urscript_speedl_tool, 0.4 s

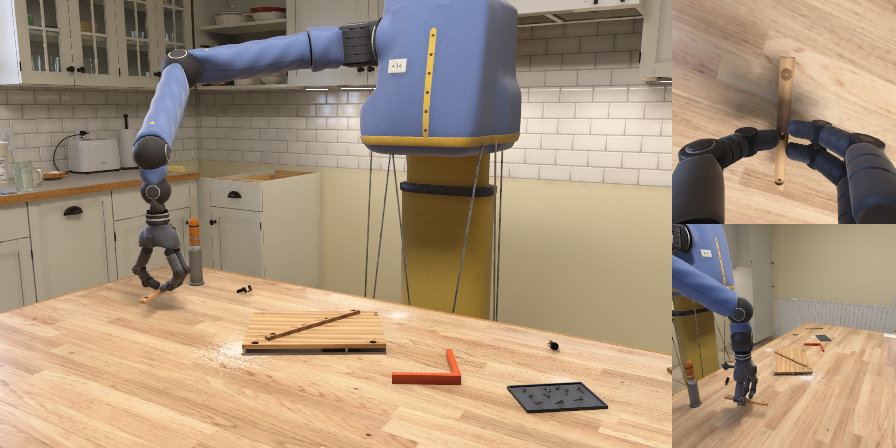R -463 471 1552, 0 100 0, 97 0 -25, 8, tips 0 -17 159, 15 13 160, -15 13 161. Base. Camera 523, 0 19 98, 100 0 0

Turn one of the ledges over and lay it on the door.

speedl(in_tool([-0.080, 0.201, -0.011, 0.01, 0.00, -0.15]), a=5)
rq_move(255)
set_thumb([0.000, 0.000, 0.000])
set_index([0.000, 0.000, 0.000])
set_middle([0.000, 0.000, 0.000])
set_base([0.000, 0.000, 0.000])
